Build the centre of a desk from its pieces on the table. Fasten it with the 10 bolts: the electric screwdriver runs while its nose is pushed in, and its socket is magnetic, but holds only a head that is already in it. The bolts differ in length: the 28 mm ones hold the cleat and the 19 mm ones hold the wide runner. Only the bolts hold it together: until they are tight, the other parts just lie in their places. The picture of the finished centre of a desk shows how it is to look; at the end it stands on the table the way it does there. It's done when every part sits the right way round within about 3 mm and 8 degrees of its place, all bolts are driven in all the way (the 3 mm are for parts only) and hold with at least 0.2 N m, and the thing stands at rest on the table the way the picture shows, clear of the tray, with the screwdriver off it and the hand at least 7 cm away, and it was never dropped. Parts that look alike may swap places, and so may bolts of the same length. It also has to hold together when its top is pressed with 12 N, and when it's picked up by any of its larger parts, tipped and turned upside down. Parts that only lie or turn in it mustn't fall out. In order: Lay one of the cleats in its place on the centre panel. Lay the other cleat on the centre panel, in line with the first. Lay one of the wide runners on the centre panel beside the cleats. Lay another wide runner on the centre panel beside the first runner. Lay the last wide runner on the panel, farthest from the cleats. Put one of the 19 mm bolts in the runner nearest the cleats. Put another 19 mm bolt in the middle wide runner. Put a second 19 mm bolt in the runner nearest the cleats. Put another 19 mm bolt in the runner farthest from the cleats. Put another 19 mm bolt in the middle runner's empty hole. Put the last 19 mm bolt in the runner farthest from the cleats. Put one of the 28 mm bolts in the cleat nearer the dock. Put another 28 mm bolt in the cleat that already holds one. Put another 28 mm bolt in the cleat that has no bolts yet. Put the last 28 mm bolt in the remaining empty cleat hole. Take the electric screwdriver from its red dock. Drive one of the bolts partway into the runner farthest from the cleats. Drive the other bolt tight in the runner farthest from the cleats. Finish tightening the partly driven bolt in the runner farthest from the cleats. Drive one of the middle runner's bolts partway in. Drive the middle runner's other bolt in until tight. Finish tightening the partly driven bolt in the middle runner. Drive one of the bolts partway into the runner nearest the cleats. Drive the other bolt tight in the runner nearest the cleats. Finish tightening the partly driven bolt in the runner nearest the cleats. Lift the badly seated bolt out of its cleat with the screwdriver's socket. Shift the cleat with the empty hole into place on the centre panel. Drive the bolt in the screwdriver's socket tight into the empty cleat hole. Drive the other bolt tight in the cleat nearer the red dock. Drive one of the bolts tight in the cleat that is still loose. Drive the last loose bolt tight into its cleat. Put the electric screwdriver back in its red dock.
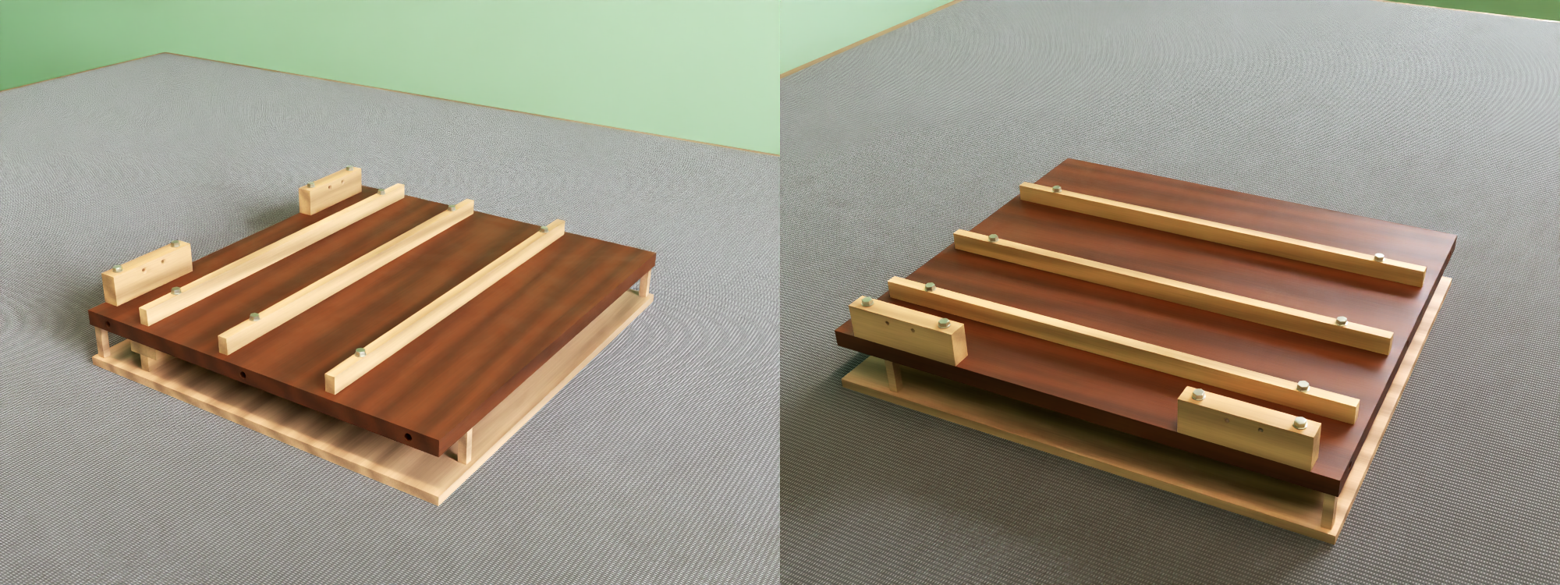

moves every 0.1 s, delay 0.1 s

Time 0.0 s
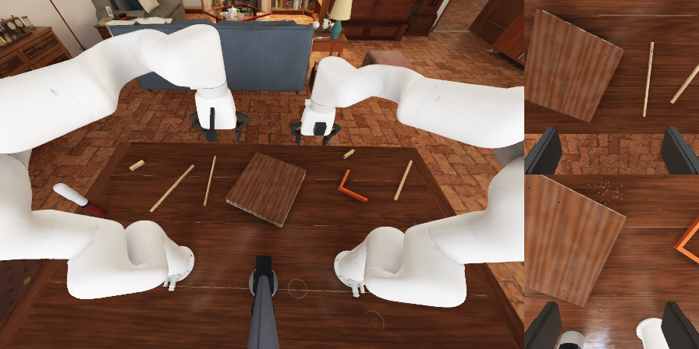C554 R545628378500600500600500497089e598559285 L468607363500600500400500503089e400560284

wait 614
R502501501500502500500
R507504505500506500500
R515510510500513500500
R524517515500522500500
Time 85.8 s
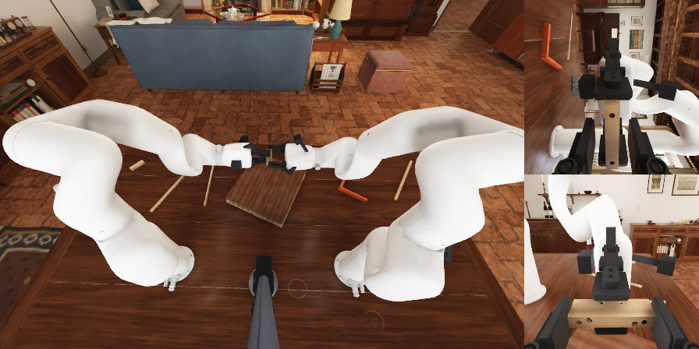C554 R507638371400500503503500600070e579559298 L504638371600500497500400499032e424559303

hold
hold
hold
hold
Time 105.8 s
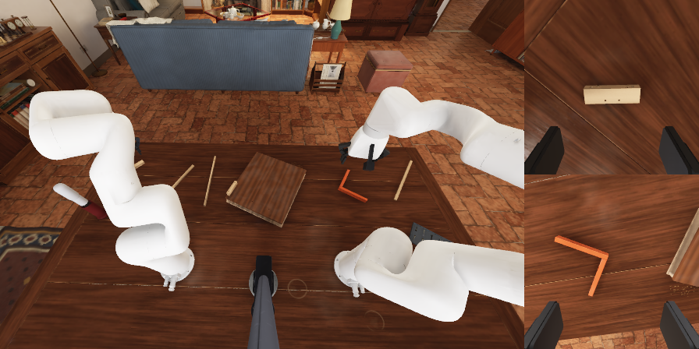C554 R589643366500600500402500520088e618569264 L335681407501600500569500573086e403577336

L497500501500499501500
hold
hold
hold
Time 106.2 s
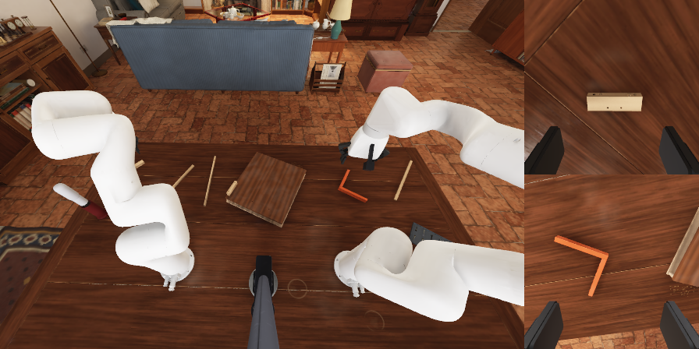C554 R588643366500600500402500520088e618569264 L334681407500600500567500574086e402579337

hold
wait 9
L500503501
L500507501
L501514501
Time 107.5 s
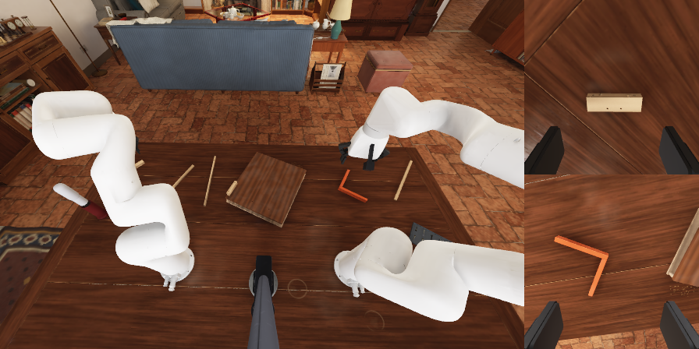C554 R589643366500600500402500520088e618569264 L334682408500600500568500574086e402579337

L500520500
L500523500
L498522500
L499518501
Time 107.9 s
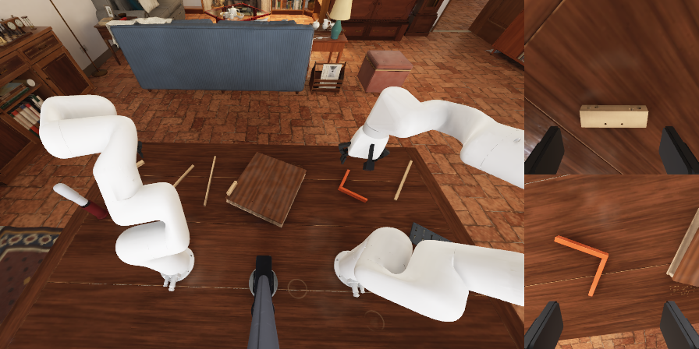C554 R589643366500600500402500520088e618569264 L334690408500600500567500574086e401582340

L500514500
L501509499501501500500
L500506499
L501504500500500500500
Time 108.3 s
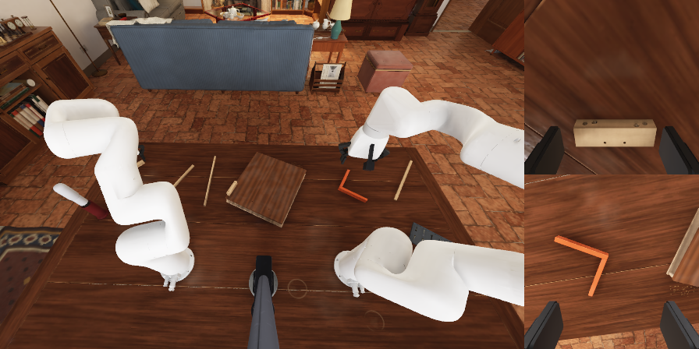C554 R589643366500600500402500520088e618569264 L334696407500600500568500573086e400584342

L501502501
hold
hold
L500500500500500500476
hold
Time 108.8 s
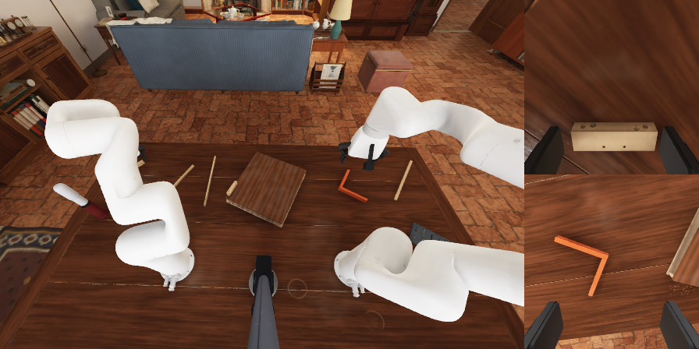C554 R589643366500600500402500520088e618569264 L334697408500600500568500573086e399585342

hold
hold
hold
hold
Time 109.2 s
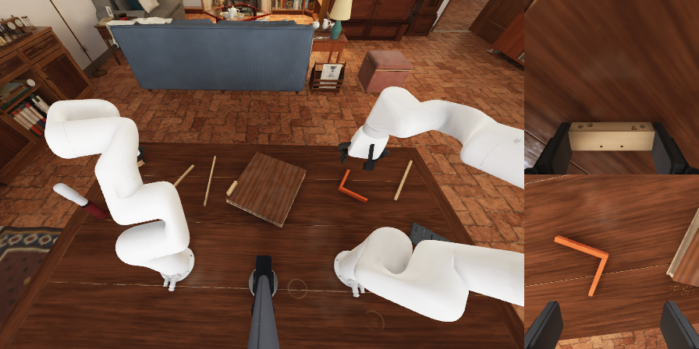C554 R589643366500600500402500520088e618569264 L334697408500600500568500573071e399585342

hold
hold
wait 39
R500500500500500500495 L500500500
R497499500500501501500 L500494500
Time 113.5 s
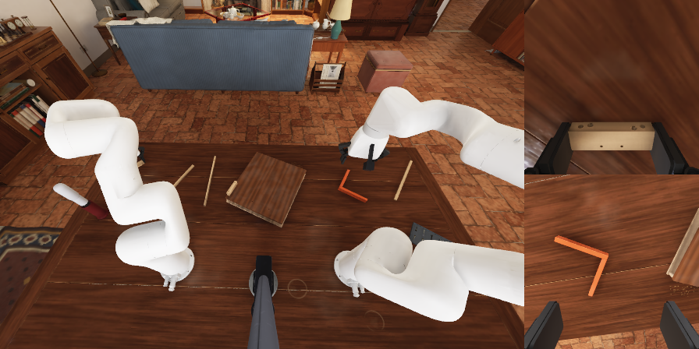C554 R589643366500600500402500520088e618569264 L334697408500600500568500573070e399585342

R493499499501501502482 L502487499
R486497499501501503500 L507473499500500499500
R480496498501502505467 L514464497498499498500
R474496498502503506500 L523461496497499497500
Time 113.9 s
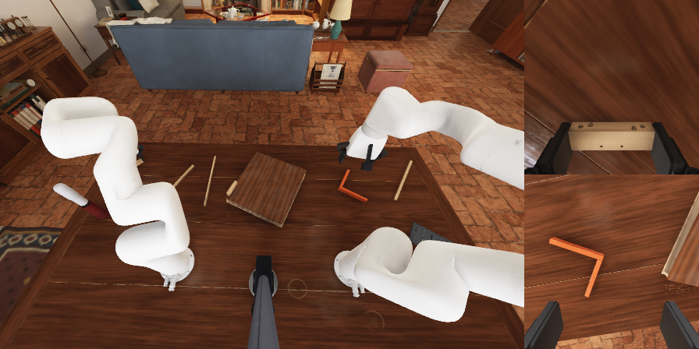C554 R585642366497600500402497521088e619570264 L335691407501600500568500573070e401581340

R473496498502503507460e506504499 L533465495495498495500
R467496498502503508461 L542473494494498494500
R465494499502505509463 L548482494494498493500
R458493497503505510500 L553490493493498492500
